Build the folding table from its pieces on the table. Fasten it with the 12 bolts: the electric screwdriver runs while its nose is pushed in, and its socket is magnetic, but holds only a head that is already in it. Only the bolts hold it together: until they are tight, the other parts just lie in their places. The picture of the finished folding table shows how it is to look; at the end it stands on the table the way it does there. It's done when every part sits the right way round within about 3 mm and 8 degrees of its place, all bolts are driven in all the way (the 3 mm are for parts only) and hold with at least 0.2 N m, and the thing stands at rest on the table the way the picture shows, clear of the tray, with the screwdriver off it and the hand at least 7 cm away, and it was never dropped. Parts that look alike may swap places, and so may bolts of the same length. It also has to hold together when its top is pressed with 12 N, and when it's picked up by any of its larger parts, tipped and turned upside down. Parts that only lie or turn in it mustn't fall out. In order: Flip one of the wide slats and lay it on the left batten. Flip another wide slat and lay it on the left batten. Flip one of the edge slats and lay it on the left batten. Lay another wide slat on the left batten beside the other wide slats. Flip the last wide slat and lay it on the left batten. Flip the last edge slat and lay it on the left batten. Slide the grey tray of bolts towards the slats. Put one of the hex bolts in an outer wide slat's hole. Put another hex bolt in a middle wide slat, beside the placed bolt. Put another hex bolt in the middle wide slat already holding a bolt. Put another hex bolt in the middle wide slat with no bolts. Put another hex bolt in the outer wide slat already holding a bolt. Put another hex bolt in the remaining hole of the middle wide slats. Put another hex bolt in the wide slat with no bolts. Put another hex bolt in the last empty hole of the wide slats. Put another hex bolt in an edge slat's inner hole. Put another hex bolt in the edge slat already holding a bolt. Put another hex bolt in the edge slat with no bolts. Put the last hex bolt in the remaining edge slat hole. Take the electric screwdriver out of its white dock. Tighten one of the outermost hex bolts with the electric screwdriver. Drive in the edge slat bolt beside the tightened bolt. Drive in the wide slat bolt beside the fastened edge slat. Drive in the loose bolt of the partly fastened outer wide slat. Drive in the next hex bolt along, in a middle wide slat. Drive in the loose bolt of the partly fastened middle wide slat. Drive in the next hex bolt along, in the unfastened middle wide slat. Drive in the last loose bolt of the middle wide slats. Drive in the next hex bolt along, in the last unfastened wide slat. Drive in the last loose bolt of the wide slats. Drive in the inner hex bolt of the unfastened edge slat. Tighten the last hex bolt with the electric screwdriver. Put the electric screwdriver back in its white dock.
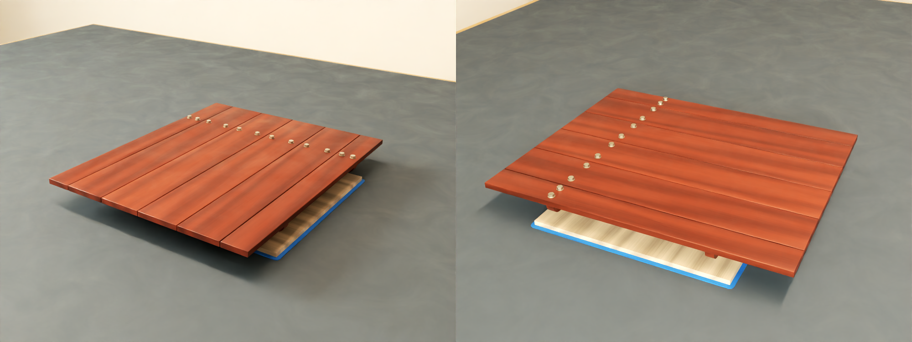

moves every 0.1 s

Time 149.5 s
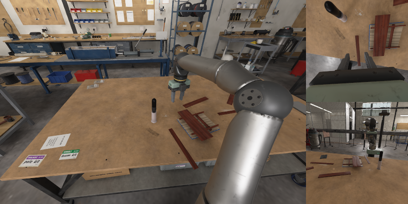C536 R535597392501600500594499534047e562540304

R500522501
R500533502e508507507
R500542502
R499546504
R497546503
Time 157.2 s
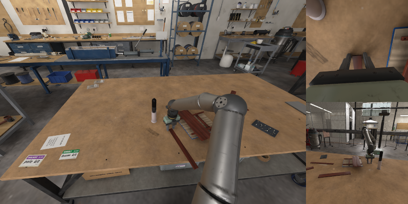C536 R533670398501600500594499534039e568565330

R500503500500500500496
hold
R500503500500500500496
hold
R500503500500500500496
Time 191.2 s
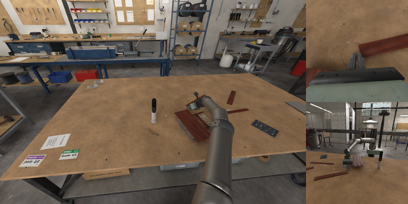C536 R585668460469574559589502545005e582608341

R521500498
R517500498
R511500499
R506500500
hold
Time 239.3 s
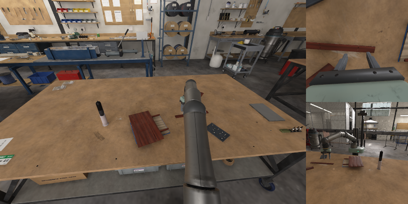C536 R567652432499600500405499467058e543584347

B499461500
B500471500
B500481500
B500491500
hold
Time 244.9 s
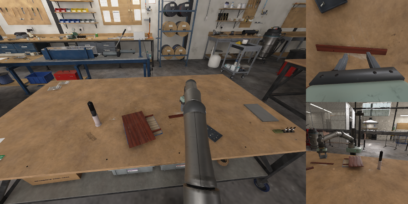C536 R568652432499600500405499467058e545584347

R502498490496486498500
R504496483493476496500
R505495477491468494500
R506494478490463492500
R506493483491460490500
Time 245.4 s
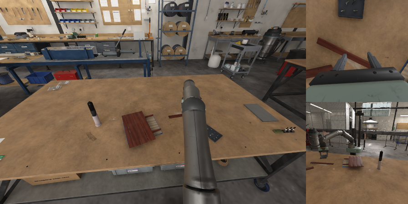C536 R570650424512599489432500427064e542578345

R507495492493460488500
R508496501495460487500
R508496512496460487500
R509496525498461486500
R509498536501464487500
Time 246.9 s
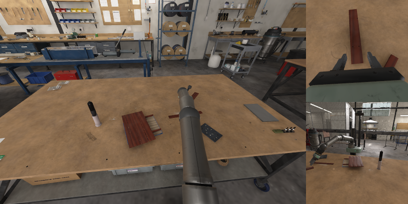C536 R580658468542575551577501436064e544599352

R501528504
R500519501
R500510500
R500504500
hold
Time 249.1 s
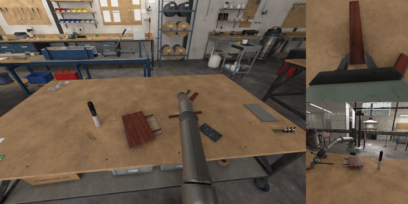C536 R580667469541575553578502437047e544605353

R500500500500500500490
R495496498500499500490
R488492496500498500500
R476493495500496500500
R466499495500494500500
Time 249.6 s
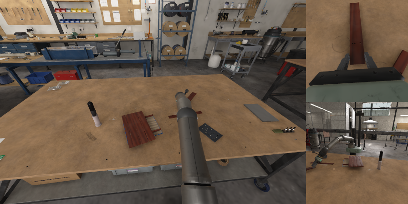C536 R573665467539575554580502441047e541598352

R460500494500493500500
R458499492500492500500e482477494
R457499491500492500500
R458500490500492500500
R459500488499492500500
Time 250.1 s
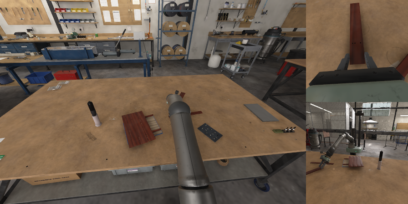C536 R550665462530574560588502453047e530586348

R462500487500491500500
R462501485500490501500
R463501483499490501500
R465500479499490500500
R467500475500490500500
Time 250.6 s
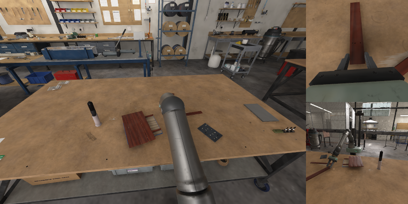C536 R530665452518575564596502471047e520576343

R471500471500489500500
R474500468500488500500
R479500465500488500500
R482501462499488500500
R488501463499489500500
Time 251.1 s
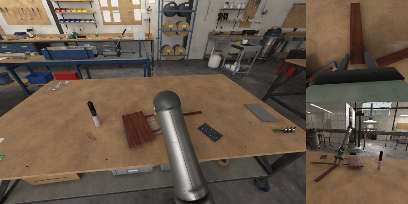C536 R518665433504574567600502493047e512563333

R492502466499490500500
R496504475499493500500e493491491
R498507487500496500517
R499506495
hold
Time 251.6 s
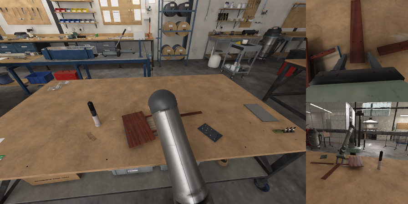C536 R517668424497574567600502502064e508560329

hold
hold
R500500500
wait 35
R500495500
R500484500
R500473499
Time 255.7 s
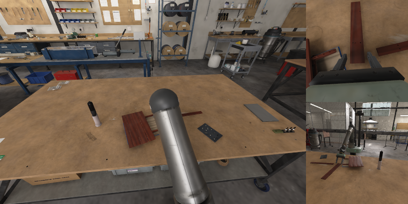C536 R517664424498574567600502502064e510557327

R501466500
R501466500498500500500
R500470500496500500500
R500478502492501500500
R500490503487501499500e552505508
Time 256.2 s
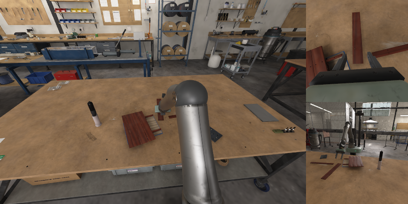C536 R517648425499579562600501501064e531548322

R501498503483501499500
R498502501481501500500
R499503501482501501500
R499504500482501500500
R500511500485501500500
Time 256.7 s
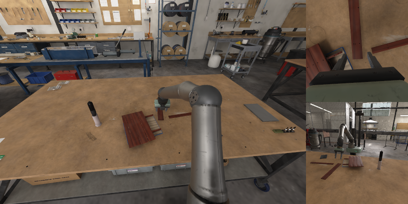C536 R517648427501595533600500498064e544557331

R500523500
R500531500498500500500
R499532499
R500529499
R500525498
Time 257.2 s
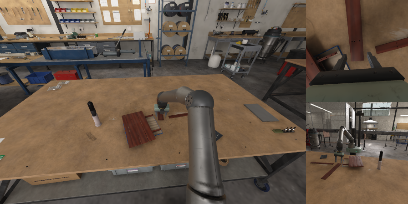C536 R517663427501597526600500498064e543566338

R499519499
R500511500
R501504501
hold
hold
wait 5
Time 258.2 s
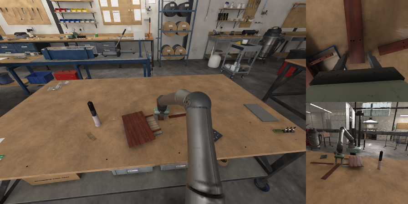C536 R517668427500597526600500498064e543568339

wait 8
R500501500500500500460
R500501500500500500460
R500501500500500500460
R500501500500500500490
R502498497500499500490
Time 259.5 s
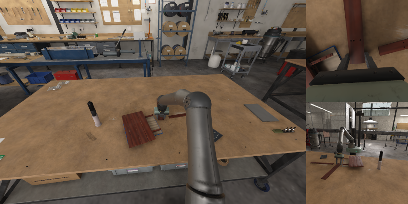C536 R517668427500597526600500498047e543568339

R505493492500497500490
R510491485500494500500
R516494476500490500500
R521497470500488500500
R523498468500487501500
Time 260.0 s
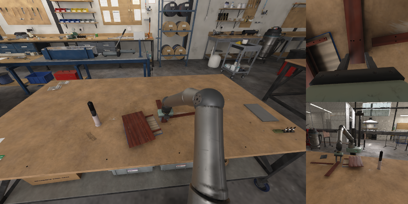C536 R524665417497597526599500512047e551560332

R521499469499487501500
R520500471499488500500
R515503477500491500500
R509507486500495500500
R504507494500497500517
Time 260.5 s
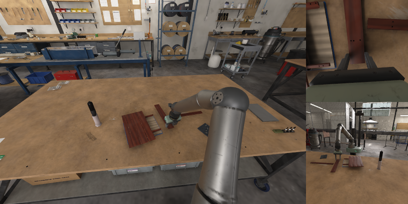C536 R533667403492597524595500531047e561555325

hold
hold
hold
hold
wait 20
R500496500
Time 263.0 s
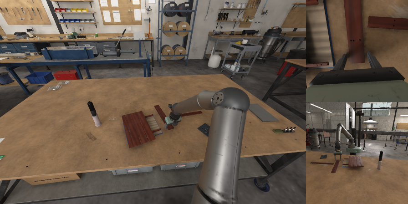C536 R533667403492597524595500532064e562555325

R501487500
R502483497496500498500e504495495
R503485491488500496500
R503495488484500494500
R503507488485500494500
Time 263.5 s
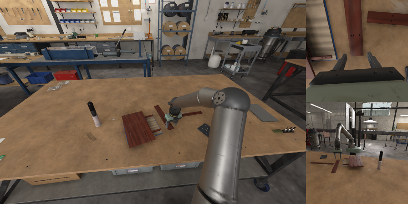C536 R534662400498600508595499532064e562555325

R502516492489500496500
R502519496494501498500
R500515499
R500509500
hold
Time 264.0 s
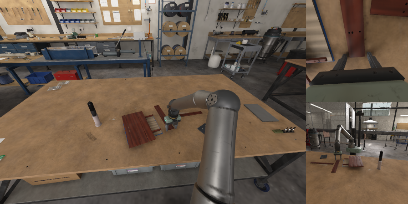C536 R534670399501600500595499531064e560560330

R500502500
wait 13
R500502500500499500496
hold
R500502500500500500496
hold
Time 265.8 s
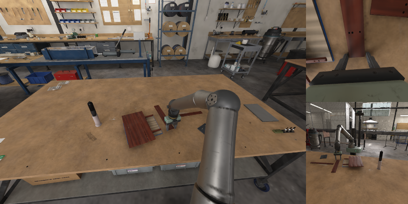C536 R534670399501600500595499532057e560560330

R500502500500500500496
hold
R500502500500500500496
hold
R501502500500500500496
hold
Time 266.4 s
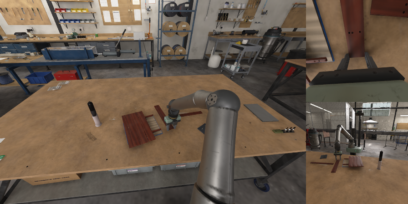C536 R534670399501600500595499532047e560560330

R501502500500500500496
hold
R500502500500500500496
R500502500500500500505
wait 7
R501495498500500500509
R502483496
R504470491
R507461484
R510457477
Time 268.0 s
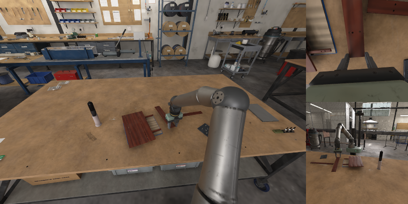C536 R536658394501600501595499532048e561552322

R511457470
R512460466e502470457
R514463464
R515465463
R514466463
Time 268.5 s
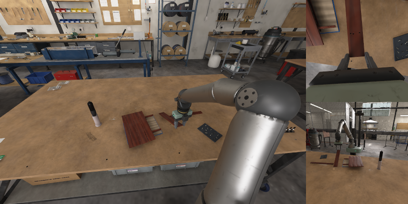C536 R543636376501600501595499532048e559535298

R515466462
R515466461
R512462465
R508457475
R502457495
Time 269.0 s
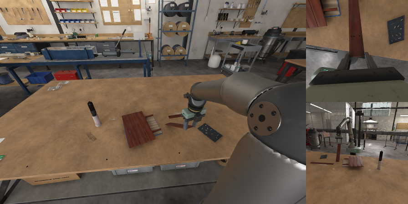C536 R550616357501600501595498532048e543525273

R494462519
R488470536
R485476543
R482481546e529515540
R481485549
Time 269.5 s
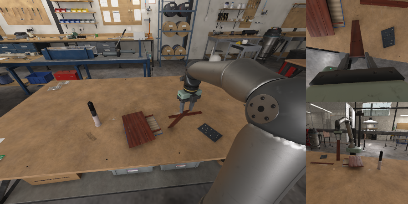C536 R544599375502600500595499532048e552529285

R482489549
R481493548
R484497542
R489500532
R494501519
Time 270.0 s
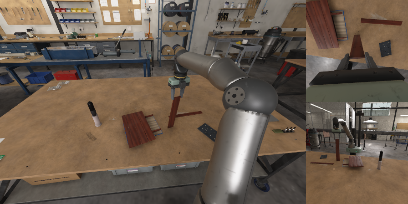C536 R535595396501600500595499532048e556540308

R497501508
R499501502
hold
hold
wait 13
R500495500
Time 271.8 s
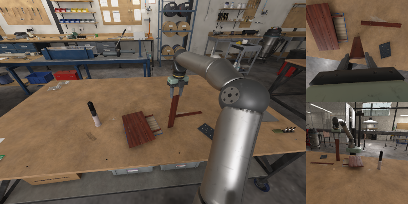C536 R534595399501600500595499532048e556541310

R499485500
R499472497500503500500
R499463492499508500500
R498465483498515499500
R497478473497523499500
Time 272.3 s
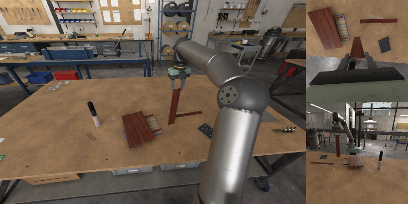C536 R534580395501600499598499520048e552538307

R495490465496528499500e494483472
R496497463496530500500
R496500462496530501500
R495500461496530501500
R495501462496531501500
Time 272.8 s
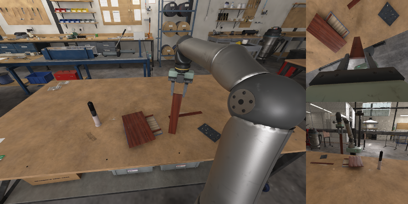C536 R533578375498600492593499464048e547529289

R496504463496531502500
R502512475494524503500
R510525496492513504500
R516534515491505506500
R518534522491501508500
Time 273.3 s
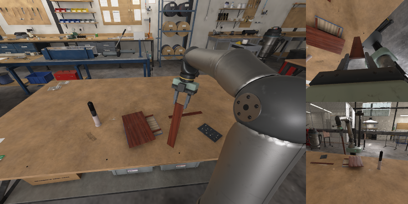C536 R536589368487597482575498434048e547528286

R520529524491500508500
R523523526491500508500e532527543
R525519528493500506500
R527520531497500503500
R527523534
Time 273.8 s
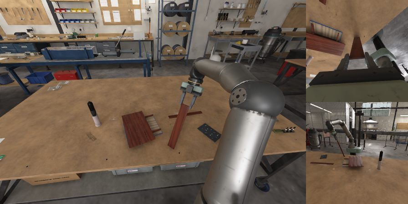C536 R548601381476592469575497434048e562543309

R527527535501500499500
R526530535503500498500
R524530532505500496500
R524531529507500494500
R522534527508500494500
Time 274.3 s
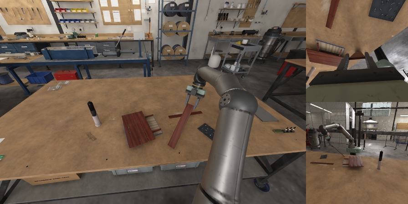C536 R564617401480594474575497434048e567557324

R520537525508500494500
R518540522508500494500e507515510
R516542520508500494500
R515544517508499494500
R513545515508499494500
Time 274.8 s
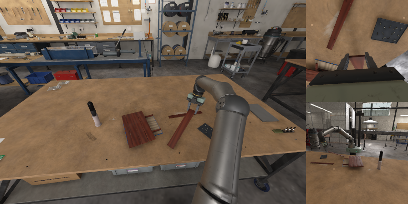C536 R573639412490599487575498433048e570566330

R511547513507500494500
R509546511507500494500
R506541508507500495500
R504532505505500496500e503508504
R502525503
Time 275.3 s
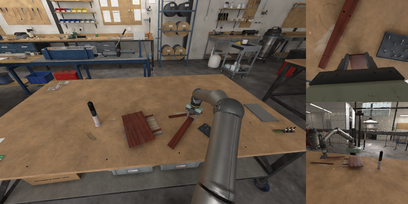C536 R578662417499600497574499433048e572572334

R501518502502500499500
R500514501
R500510501
R500505501
hold
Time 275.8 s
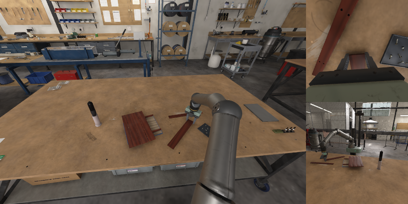C536 R578669418500600499574499433048e572576335

hold
hold
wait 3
R500500500500500500517
hold
hold
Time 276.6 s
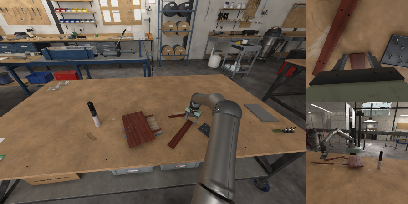C536 R578669418500600499574499433065e572575335

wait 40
R499500499
R496495495
R492490490
R484492480
R476498471
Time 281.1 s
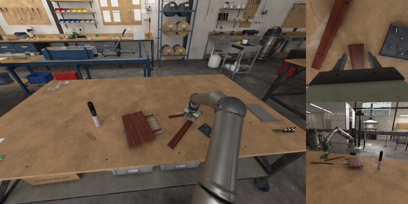C536 R572667411500600499574499433065e571569332

R471500466
R471501465
R472501464e490476484
R473501465
R479503474
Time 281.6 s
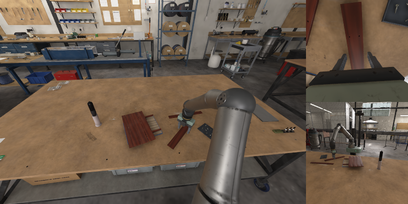C536 R557667392500600500574499433065e565555323

R486505484
R493505493
hold
R500501500
hold
hold
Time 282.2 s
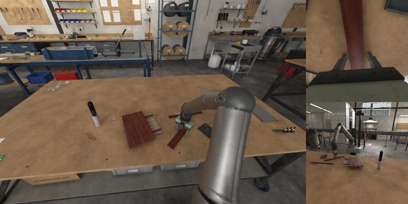C536 R555669389500600499574499433065e563553322

R500500501500500499500
hold
hold
hold
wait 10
R500500500500500500493
